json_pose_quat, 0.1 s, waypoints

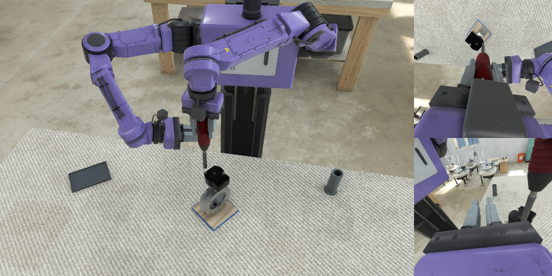R 422 -124 288, -25 95 -18, 97 26 0, 18. L 512 -107 388, -1 -1 -100, -17 -99 1, 35. Camera 1136 -5 1008, -69 -10 -72, -12 99 -3
{"right": {"position": [0.422, -0.124, 0.288], "rotation": [0.507, -0.467, -0.610, -0.391], "gripper": 0.018}, "left": {"position": [0.512, -0.107, 0.388], "rotation": [0.004, 0.996, -0.085, -0.004], "gripper": 0.035}}

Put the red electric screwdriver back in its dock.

{"right": {"position": [0.421, -0.124, 0.288], "rotation": [0.506, -0.467, -0.610, -0.391]}, "left": {"position": [0.511, -0.106, 0.389], "rotation": [0.005, 0.996, -0.084, -0.002], "gripper": 0.000}}
